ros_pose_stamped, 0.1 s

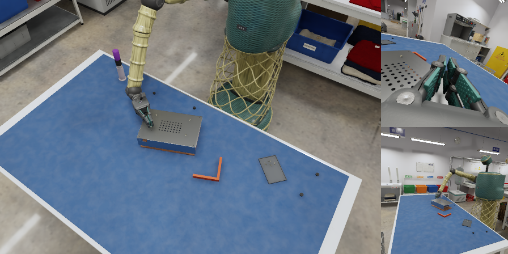R 929 -114 909, 49 87 -5, 87 -50 -2, 6. Base. Camera 1575 585 2132, -49 -33 -81, -56 83 -1
pose: {position: {x: 0.9285, y: -0.1136, z: 0.9088}, orientation: {x: -0.631, y: -0.358, z: -0.591, w: 0.353}}
gripper: {position: 0.0061}
base: {forward: 0.0000, left: 0.0000, turn_left: 0.000}

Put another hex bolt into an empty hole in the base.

pose: {position: {x: 0.9293, y: -0.1141, z: 0.8937}, orientation: {x: -0.632, y: -0.358, z: -0.591, w: 0.351}}
gripper: {position: 0.0026}
